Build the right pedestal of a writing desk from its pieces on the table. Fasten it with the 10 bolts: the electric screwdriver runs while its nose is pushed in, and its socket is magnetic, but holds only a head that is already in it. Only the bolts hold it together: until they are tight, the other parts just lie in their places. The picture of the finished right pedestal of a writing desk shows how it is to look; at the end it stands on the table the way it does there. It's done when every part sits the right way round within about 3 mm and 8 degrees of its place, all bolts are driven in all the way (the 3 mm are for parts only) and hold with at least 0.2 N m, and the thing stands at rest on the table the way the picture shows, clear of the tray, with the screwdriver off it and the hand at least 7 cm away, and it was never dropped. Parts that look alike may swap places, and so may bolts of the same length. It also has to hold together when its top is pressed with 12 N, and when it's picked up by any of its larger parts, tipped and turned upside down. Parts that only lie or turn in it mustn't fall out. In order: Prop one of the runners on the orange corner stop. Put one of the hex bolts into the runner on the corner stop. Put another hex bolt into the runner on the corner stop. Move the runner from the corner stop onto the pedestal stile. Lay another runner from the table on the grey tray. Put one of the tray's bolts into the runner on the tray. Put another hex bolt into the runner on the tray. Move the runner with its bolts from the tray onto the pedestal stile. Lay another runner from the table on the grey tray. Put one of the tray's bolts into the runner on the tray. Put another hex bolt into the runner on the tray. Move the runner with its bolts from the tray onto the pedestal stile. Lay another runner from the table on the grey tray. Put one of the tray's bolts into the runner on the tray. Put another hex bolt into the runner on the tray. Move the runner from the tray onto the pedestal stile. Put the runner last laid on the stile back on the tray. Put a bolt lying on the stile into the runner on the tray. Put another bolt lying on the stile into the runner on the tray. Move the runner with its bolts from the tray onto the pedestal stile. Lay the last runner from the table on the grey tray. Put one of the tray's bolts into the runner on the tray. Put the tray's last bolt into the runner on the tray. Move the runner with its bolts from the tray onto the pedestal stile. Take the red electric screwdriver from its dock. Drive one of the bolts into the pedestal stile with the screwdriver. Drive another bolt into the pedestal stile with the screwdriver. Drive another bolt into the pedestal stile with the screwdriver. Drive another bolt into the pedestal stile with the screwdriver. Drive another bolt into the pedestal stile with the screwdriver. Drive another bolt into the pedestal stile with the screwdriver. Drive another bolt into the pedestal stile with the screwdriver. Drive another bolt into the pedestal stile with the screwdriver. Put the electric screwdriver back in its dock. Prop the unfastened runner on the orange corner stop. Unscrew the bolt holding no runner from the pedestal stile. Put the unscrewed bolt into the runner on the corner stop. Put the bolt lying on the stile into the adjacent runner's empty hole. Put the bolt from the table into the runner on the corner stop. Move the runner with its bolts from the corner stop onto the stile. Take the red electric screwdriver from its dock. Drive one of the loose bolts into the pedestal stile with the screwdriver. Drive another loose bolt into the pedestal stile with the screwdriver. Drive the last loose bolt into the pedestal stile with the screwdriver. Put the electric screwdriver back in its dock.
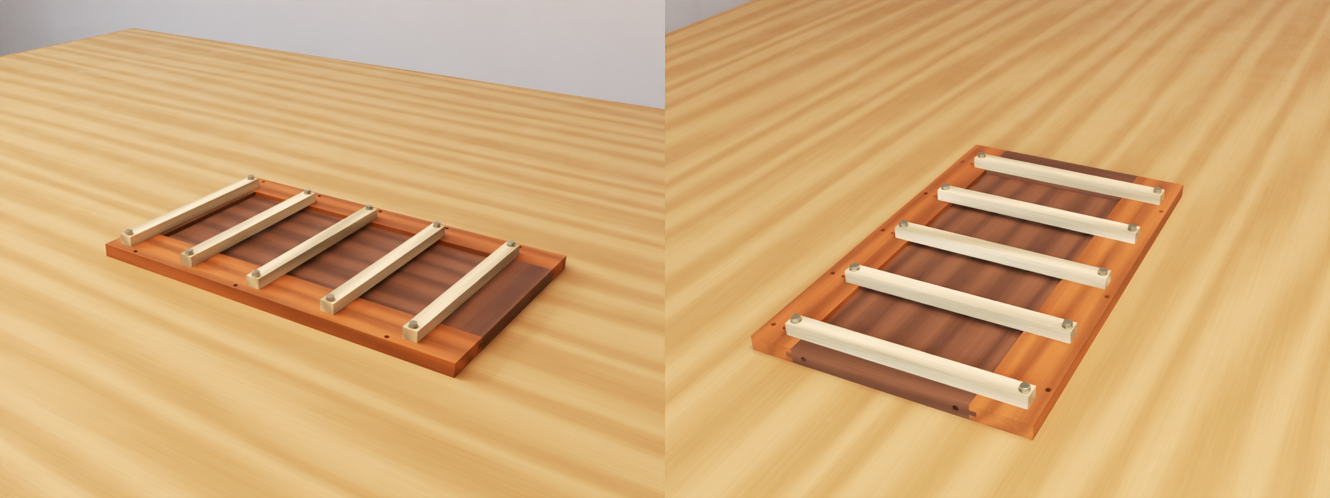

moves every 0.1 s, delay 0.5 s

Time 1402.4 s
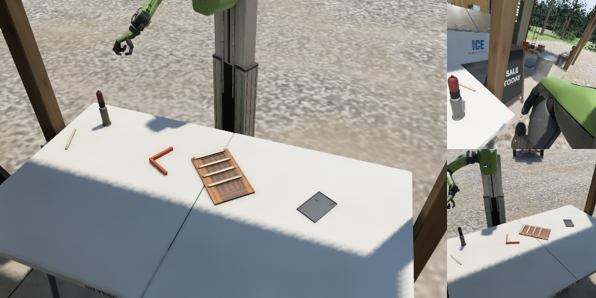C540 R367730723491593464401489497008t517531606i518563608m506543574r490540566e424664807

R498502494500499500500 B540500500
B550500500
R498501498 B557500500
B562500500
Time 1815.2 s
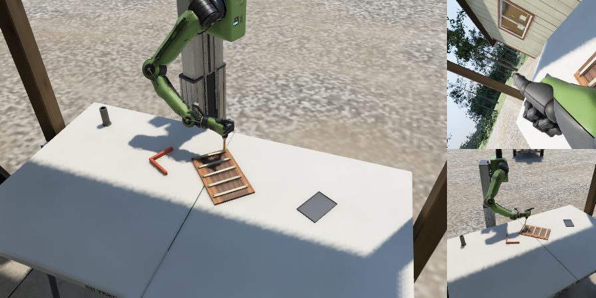C540 R520745590596487526528520406000t566595580i523534563m505531558r489531559e424706640

R501504491506502501500
R501504491506502502500
R502504492506502502500
R502504493505502501500
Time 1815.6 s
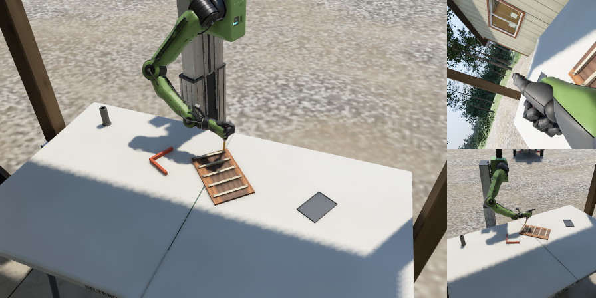C540 R521745585596487523526527407000t566595580i523534563m505531558r489531559e424706638

R501503494504502501500
R500500498502500500500
R500495502500498499500
R500492504499497498500
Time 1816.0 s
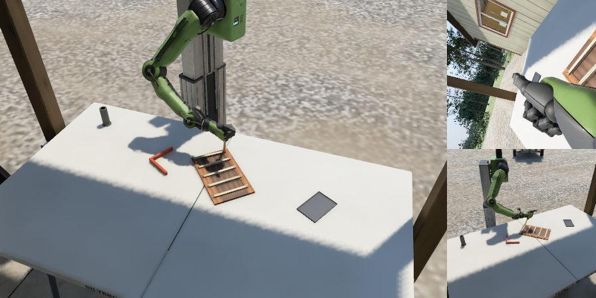C540 R521747581597487519523535409000t566595580i523534563m505531558r489531559e424706636

R499492505499496498500
R499495504
hold
R501499500
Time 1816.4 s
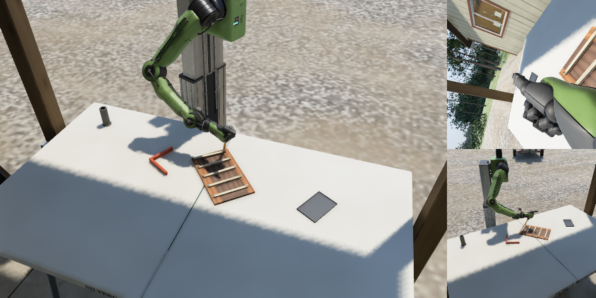C540 R521746580597487519523538410000t566595580i523534563m505531558r489531559e424705635

hold
hold
hold
hold
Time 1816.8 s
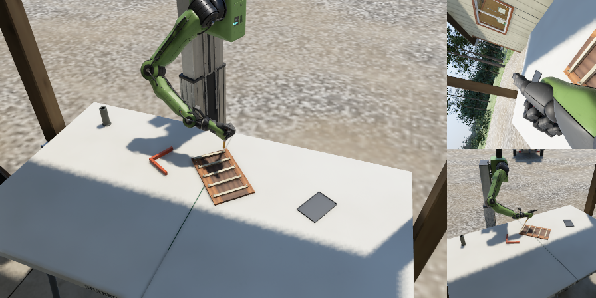C540 R521744582596485522526536411000t566595580i523534563m505531558r489531559e423704634

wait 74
R501500500499499501500
R501496501498498500500
R502492502496497499500
R502486504494495498500
R503481505492493498500
R503478506490492497500
R502476507488491496500
